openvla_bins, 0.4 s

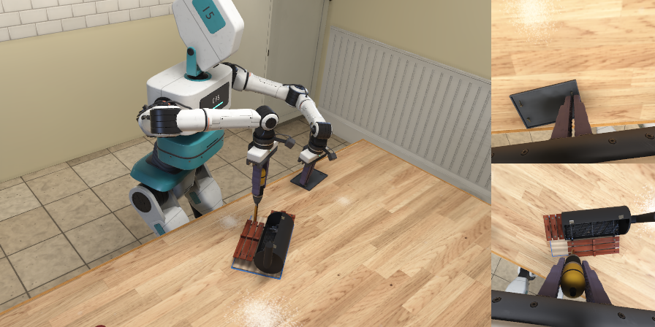R 44 79 1500, -6 83 55, -47 46 -75, 36. L 238 70 1856, -18 75 64, -70 36 -62, 5. Base. Camera 1094, 6 -83 -55

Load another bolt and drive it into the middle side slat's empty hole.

129 130 129 128 128 128 52 128 129 129 128 128 128 15 128 128 128
